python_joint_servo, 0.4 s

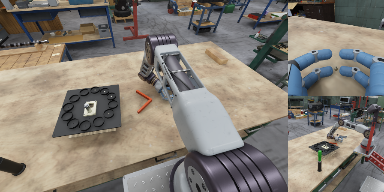R joints 2 77 71 -37 101 -110, 743 -166 23, -79 -56 -26, -58 81 0, 12, tips 19 -14 131, 18 14 131, -18 14 131, -18 -14 131. Torso joints 405. Base. Head -16 48. Camera 289 168 614, 64 -18 -74, -27 -96 0
arm.servo_j([0.038, 1.337, 1.240, -0.651, 1.765, -1.913])
arm.gripper.move(0.012)
arm.move_thumb(0.019, -0.014, 0.131)
arm.move_index(0.018, 0.014, 0.131)
arm.move_middle(-0.018, 0.014, 0.131)
arm.move_ring(-0.018, -0.014, 0.131)
torso.move(0.405)
base.move(0.000, 0.000, 0.000)
head.move(-0.277, 0.838)

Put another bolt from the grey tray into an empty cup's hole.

arm.servo_j([0.038, 1.340, 1.237, -0.653, 1.770, -1.913])
arm.gripper.move(0.002)
arm.move_thumb(0.019, -0.009, 0.131)
arm.move_index(0.018, 0.009, 0.131)
arm.move_middle(-0.018, 0.009, 0.131)
arm.move_ring(-0.018, -0.009, 0.131)
